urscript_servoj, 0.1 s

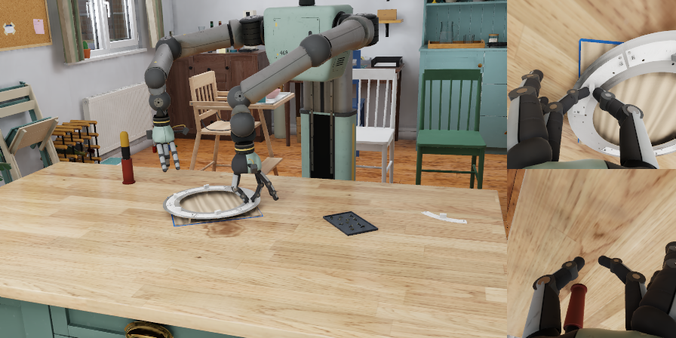R joints 79 47 -97 84 -74 -6 71, 553 -318 65, 0 0 -100, 56 83 0, 20, tips 0 -20 145, 23 102 129, 0 18 146, -23 101 131. L joints 86 4 -125 49 -62 19 -83, 645 121 39, -3 4 -100, 73 -68 -5, 3, tips 0 11 144, 23 -78 145, 0 -10 146, -23 -78 145. Torso joints 755. Base. Camera 1987 1095 622, -78 -56 -28, -57 82 -4
servoj([1.3774, 0.8189, -1.6871, 1.4733, -1.3000, -0.1077, 1.2474]) # right
rq_move(214) # right
set_thumb([0.000, -0.020, 0.145]) # right
set_index([0.023, 0.102, 0.129]) # right
set_middle([0.000, 0.018, 0.146]) # right
set_ring([-0.023, 0.101, 0.131]) # right
servoj([1.5095, 0.0673, -2.1852, 0.8472, -1.0906, 0.3361, -1.4407]) # left
rq_move(250) # left
set_thumb([0.000, 0.011, 0.144]) # left
set_index([0.023, -0.078, 0.145]) # left
set_middle([0.000, -0.010, 0.146]) # left
set_ring([-0.023, -0.078, 0.145]) # left
set_torso([0.755])
set_base([0.000, 0.000, 0.0000])

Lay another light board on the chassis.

set_middle([0.000, 0.017, 0.146]) # right
set_ring([-0.023, 0.103, 0.128]) # right
servoj([1.5158, 0.0715, -2.1821, 0.8557, -1.0944, 0.3351, -1.4392]) # left
rq_move(255) # left
set_thumb([0.000, 0.004, 0.141]) # left
set_middle([0.000, 0.002, 0.141]) # left
set_base([0.000, 0.000, -0.0003])
